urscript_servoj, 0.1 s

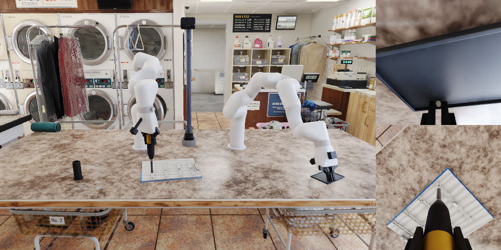R joints 77 19 -71 108 24 72 33, 530 -193 219, -9 8 -99, -57 -82 -1, 36. L joints -39 35 4 112 47 9 115, 553 710 32, 45 14 -88, -29 96 0, 6. Camera 1715 -6 627, -96 0 -27, 0 100 0
servoj([1.3451, 0.3260, -1.2312, 1.8873, 0.4141, 1.2559, 0.5780]) # right
rq_move(152) # right
servoj([-0.6871, 0.6093, 0.0693, 1.9548, 0.8187, 0.1649, 2.0122]) # left
rq_move(237) # left

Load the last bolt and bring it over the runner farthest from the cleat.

servoj([1.3459, 0.3248, -1.2324, 1.8851, 0.4127, 1.2585, 0.5791]) # right
rq_move(252) # right
servoj([-0.7038, 0.5933, 0.0819, 1.9779, 0.8318, 0.1590, 1.9908]) # left
rq_move(244) # left
